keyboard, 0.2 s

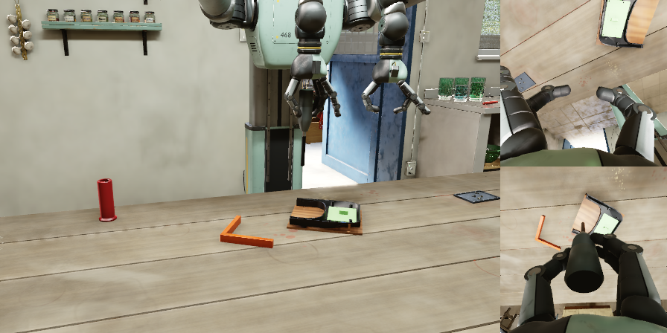R 147 150 1112, -1 100 2, 96 0 28, 27, tips 0 -23 144, 23 18 146, 0 22 146, -23 78 145. L 381 167 1194, -1 100 -4, -97 0 23, 36, tips 0 28 129, 23 -103 129, 0 -26 130, -23 -102 130. Base. Camera 1211, 0 26 97, 100 0 0

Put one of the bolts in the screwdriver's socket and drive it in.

R> x15 L> x1
